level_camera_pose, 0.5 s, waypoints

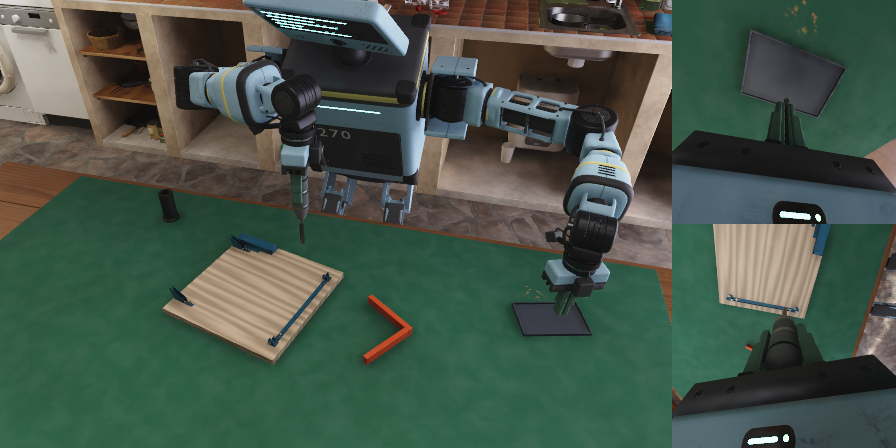R -85 603 908, -4 100 1, 10 -1 100, 35. L 468 824 782, -3 100 1, 99 3 10, 2. Base. Camera 889, -1 60 80, 100 1 0
R479651477496600501510499600035 L617706446497600501599503510002 B500500500

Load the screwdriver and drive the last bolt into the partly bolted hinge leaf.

R479650477497600501516499599025 L575701455458590512580531551000
